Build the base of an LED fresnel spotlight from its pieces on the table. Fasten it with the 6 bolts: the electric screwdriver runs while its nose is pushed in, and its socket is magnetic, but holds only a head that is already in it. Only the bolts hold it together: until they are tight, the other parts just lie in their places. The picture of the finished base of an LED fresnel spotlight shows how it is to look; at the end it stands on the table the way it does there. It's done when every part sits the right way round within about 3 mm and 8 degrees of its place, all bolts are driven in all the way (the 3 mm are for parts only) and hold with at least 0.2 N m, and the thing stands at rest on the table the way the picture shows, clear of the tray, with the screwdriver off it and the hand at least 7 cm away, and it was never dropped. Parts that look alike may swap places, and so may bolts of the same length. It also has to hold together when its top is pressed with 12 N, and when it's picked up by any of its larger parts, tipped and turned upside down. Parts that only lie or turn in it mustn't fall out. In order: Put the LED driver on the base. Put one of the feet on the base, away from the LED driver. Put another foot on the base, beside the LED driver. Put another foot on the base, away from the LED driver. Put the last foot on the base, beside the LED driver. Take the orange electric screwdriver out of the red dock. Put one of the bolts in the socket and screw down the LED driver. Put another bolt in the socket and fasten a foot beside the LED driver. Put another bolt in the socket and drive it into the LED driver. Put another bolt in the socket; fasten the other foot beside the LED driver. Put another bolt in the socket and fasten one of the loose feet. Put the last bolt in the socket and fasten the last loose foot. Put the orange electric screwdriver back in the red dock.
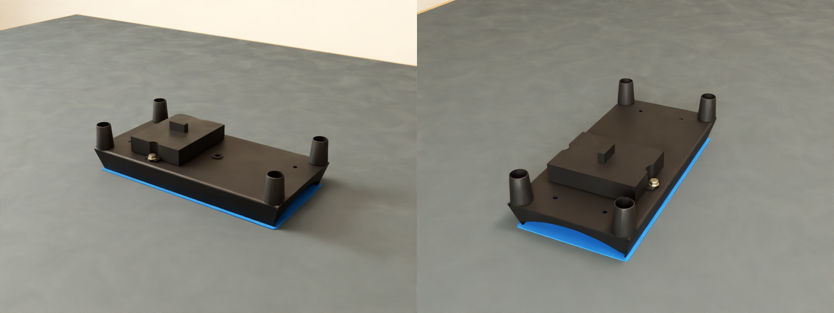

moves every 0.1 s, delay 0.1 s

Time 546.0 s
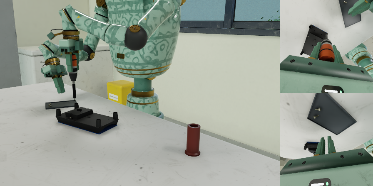C515 R409580561530590469534520592010e425541642 L433549532500600500533500595036e497513506

R487503502499459519500
R487504502500458518500
R488505502501456517500e490492491
R489507502503455515500
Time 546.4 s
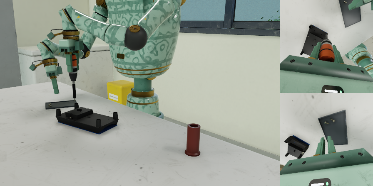C515 R403581562518597482468523592010e418538639 L433549532500600500533500595036e497513506

R491508502504456513500
R492507502504464511500
R496503501502481506500
hold
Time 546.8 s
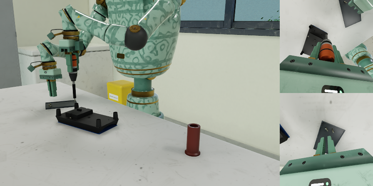C515 R399585563505600495418507556010e415535635 L433549532500600500533500595036e497513506

hold
hold
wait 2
R500501501500498500500
R499506501502489502500 L499499500
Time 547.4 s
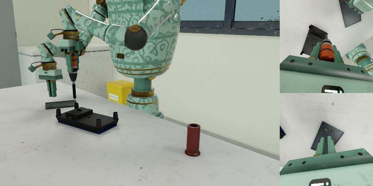C515 R398585563504600496415505552010e414534635 L433549532500600500533500595036e497513506

R497510501503480505500
R497510501503483504500 L499499501
R499508501501491502500
hold
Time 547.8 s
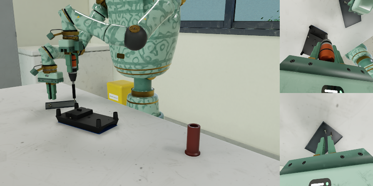C515 R397589563500600500406500534010e414534633 L432549532500600500533500595036e497513506

hold
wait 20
R500500501
hold
hold
